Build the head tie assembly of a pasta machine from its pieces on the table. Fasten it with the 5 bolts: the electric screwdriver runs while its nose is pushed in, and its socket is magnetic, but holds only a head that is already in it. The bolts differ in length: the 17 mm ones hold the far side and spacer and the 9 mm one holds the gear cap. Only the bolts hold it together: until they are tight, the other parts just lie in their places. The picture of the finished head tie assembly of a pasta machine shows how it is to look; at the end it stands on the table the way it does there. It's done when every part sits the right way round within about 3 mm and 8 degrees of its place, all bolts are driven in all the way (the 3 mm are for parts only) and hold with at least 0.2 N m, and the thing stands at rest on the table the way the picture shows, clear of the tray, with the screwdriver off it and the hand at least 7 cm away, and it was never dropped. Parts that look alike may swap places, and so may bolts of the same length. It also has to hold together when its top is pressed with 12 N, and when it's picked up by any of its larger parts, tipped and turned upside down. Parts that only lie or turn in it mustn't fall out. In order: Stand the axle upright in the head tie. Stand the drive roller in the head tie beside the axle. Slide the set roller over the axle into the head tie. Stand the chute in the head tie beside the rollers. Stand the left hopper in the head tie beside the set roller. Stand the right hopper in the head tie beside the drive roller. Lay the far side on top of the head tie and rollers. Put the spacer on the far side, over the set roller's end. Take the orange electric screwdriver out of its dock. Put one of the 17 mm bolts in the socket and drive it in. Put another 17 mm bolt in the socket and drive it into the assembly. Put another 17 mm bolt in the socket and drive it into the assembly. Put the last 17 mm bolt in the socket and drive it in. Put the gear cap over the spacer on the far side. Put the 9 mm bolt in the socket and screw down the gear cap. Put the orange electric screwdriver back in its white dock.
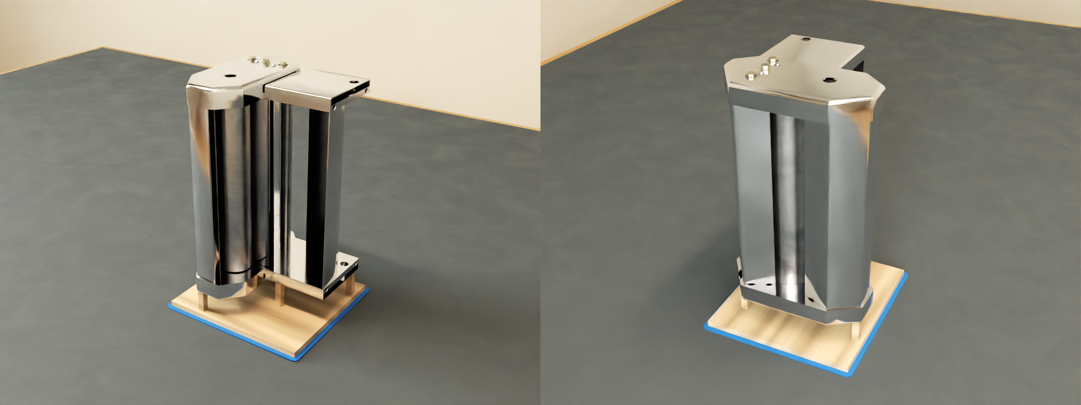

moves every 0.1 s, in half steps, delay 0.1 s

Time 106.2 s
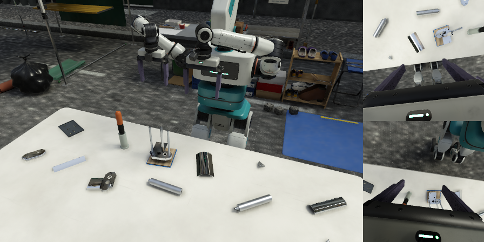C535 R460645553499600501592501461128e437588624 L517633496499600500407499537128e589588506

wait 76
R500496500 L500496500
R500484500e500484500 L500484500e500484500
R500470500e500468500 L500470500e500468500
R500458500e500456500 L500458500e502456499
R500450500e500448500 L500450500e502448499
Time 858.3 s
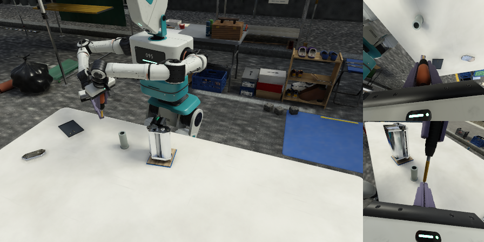C535 R387685532544560433416501445002e342628649 L397657518473587541432513428029e489603492

L500502503489538520500
L501502504490540519500
L501502504489540518500
L500502503487540519500e499504498
L500502503490540519500
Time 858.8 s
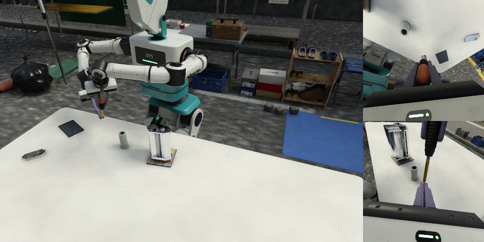C535 R387685532544560434416501445002e342628649 L397657518473587541410492458029e489606491

L501502502490538519500
L500504503489538518500
L500502503490536516500
L501500502494524511500
L501500502500500500500
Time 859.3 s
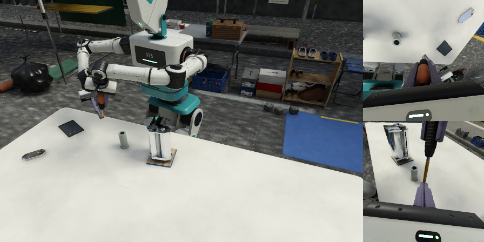C535 R387685532544560433416501445001e342627649 L396657518472587542404473493029e489608490

L500500503506484492500
L500500503505484490500
L498500501503490495500
L500502500503494497500
hold
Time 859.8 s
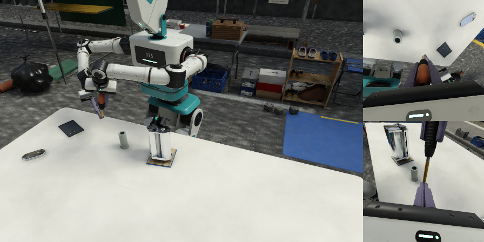C535 R387685532544560433416501445002e342627649 L396657518472587542404478483029e489607490

L501500502
hold
hold
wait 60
R500498500499500498514
R502500499499500498510
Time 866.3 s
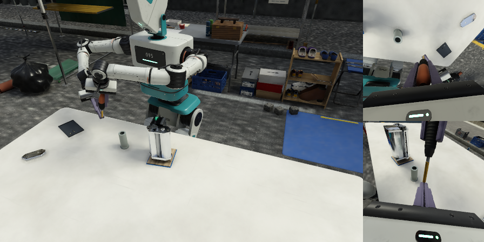C535 R387685532544560433416501445002e342627649 L397657518472587542404478482029e490608490

R502500499500500500500
hold
hold
hold
R498502501500500500534
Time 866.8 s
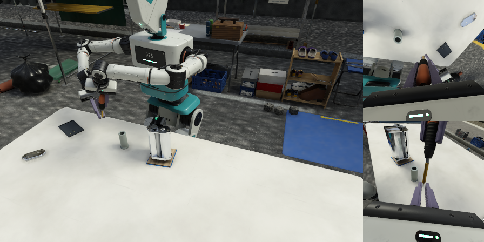C535 R387684532545560433416501445012e342627649 L397657519472587542404478482029e489608490

R491492511 L506486492499500498500
R481474527500502500500 L516466481495502497500
R478470532505510496500 L533448474490502495500
R477478525508522491500 L552438468489500494500
R476486518509530489500 L566436464488500492500e543452500
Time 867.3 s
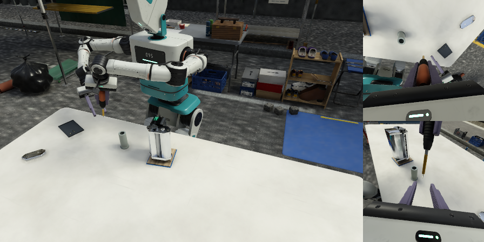C535 R384680536543560432414503448046e344624655 L400651515475589539403480484029e491603490

R475490514511532488500 L575440464488502492500
R474492512511532488500 L580446467487504491500
R477496510512530490500 L583452471487502491500
R475500508514530488500 L583458471485502492500
R471500509511532488500 L583462471485502492500
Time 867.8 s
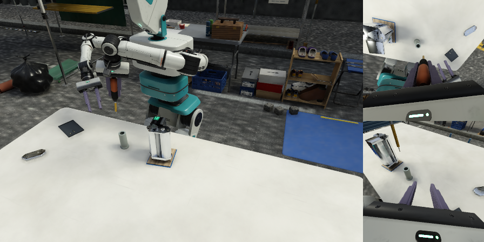C535 R377678540529563428404517476046e347622662 L421635506482595527402485487029e505593490

R470500508511532488500 L584466472487502491500e556474504
R470502508511532488500 L584468472487502491500
R468504506511532488500 L587470469485502489500
R468506506512532490500 L593476467484502490500e563478514
R469508503512532490500 L587490467482504489500e567476519
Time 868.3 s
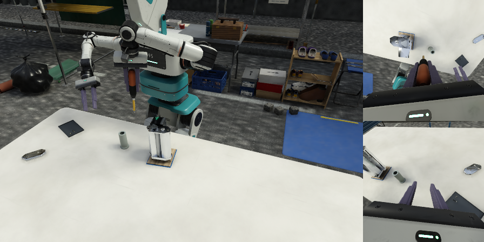C535 R368679543514569429405529509046e348620664 L445626498491599513401492490029e521587491

R470508505511532488500 L577510470482502489500e558482518
R470510505511532488500 L550526481487502491500e540490513
R470510505512532490500 L520532493492502494500
R470510505512532490500 L504524499
R473512505511532488500 L500510500
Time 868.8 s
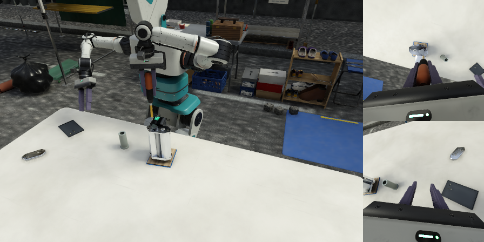C535 R360681544501576435416536540046e346621661 L462629491499600500400499494029e534584495

R474512504511532488500
R471512506511532488500
R470512505511532488500
R473512505512532490500
R476514505512530490500
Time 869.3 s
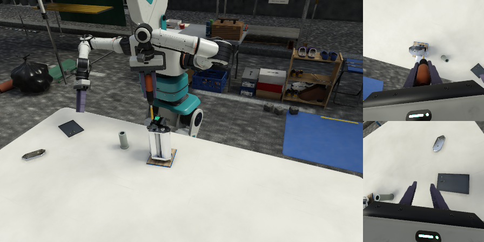C535 R352684546491583444437539568046e344623656 L462631491499600500400499493029e534584494

R474516507511530488500 L500500500
R473516505511532488500
R474516504512532490500
R474516504512532490500e491500468
R476516505512532490500
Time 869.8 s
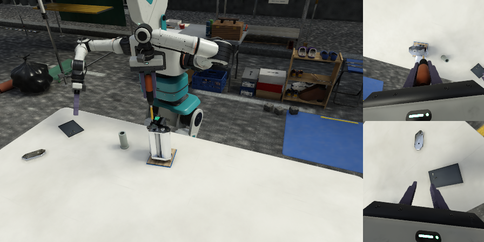C535 R345689547486589458465536587046e342625649 L462631491499600500400499493029e534584494

R477516504511532488500
R479518503511532488500
R479518503512530490500
R480518504512530490500
R481518503511532488500
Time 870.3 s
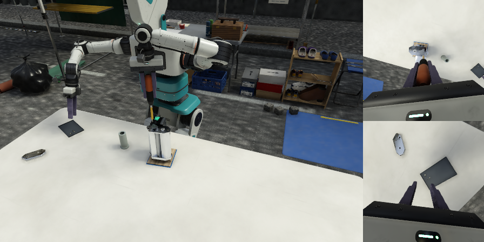C535 R338693548486595473497527596046e340626640 L462631491499600500400499493029e534584494

R484520503511532488500
R486522502512532490500
R484524500512532490500
R486526502511530488500
R489528502511530488500
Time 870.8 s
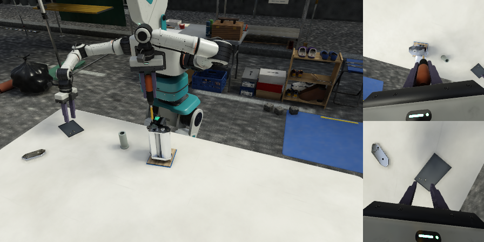C535 R334699549490599487530515594046e339628631 L462631491499600500400499493029e534584494

R493528501511532491500
R497532503511532491500
R498536504509522492500
R497538503505510496500e501506489
R498528501
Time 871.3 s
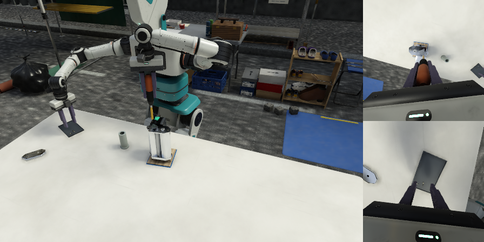C535 R332708550499600499556501583046e340632623 L462631491499600500400499493029e534584494

hold
hold
hold
L500498500
hold
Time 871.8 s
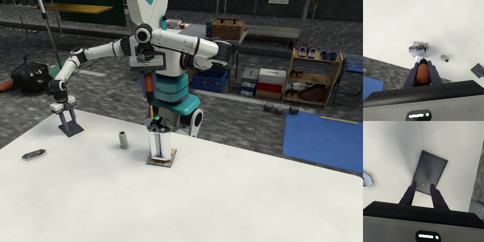C535 R332711550499600499556501583046e340632623 L462631491499600500400499493029e534585494

hold
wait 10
L500500500500498500500
L500506500500496500500
L501510502500496500500
L500508500
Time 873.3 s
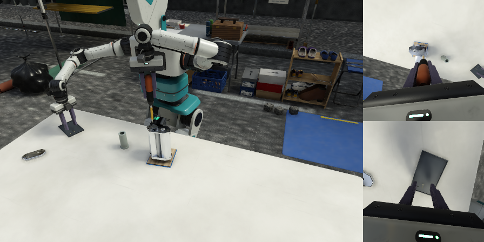C535 R332711550499600499556501583046e340632623 L462632491499600500400499492029e534585494

L500504500
L498504501
L500506503
L501504502
L500502500
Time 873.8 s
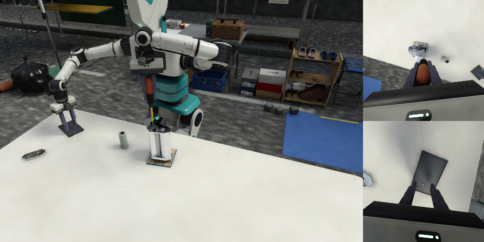C535 R332711550499600499556501583046e340632623 L462634492499600500400499491029e535586494

L500502500
L501504502
hold
L501502502
hold
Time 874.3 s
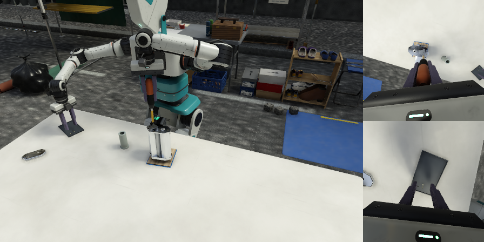C535 R332711550499600499556501583046e340632623 L462635492499600500400499491029e535587494

hold
hold
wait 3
L502502499
L502504499
L500504500
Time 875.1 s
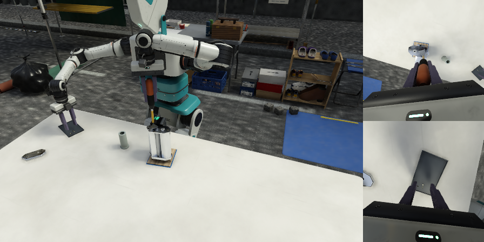C535 R332711550499600499556501583046e340632623 L462636492499600500400499491029e535587494

hold
hold
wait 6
L500502500e501494502
L499506498
L500508500
